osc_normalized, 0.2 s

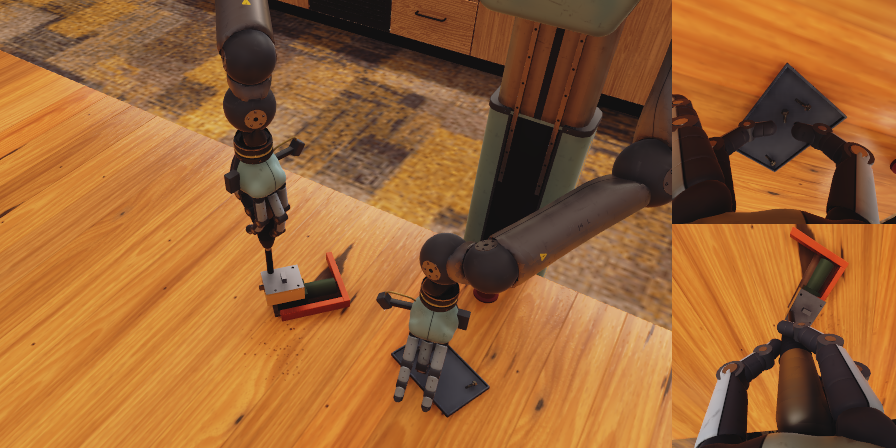R 539 -285 955, -1 -3 -100, 19 98 -3, 25, tips 0 -10 144, 23 2 146, 0 33 146, -23 -1 145. L 518 44 784, 5 1 -100, -98 -21 -6, 15, tips 0 17 129, 23 -101 131, 0 -15 131, -23 -102 129. Base. Camera 1121 245 1679, -61 -39 -69, -54 84 0

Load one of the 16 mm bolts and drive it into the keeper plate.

[-0.004, -0.004, -0.001, 0.000, 0.000, 0.000, 0.83, 0.000, 0.000, 0.000, 0.000, 0.000, 0.000, 0.000, 0.000, 0.000, 0.000, 0.000, 0.000, 0.000, 0.000, 0.000, 0.000, 0.000, 0.000, 0.76, 0.000, 0.000, 0.000, 0.000, 0.000, 0.000, 0.000, 0.000, 0.000, 0.000, 0.000, 0.000, 0.000, 0.000, 0.000]
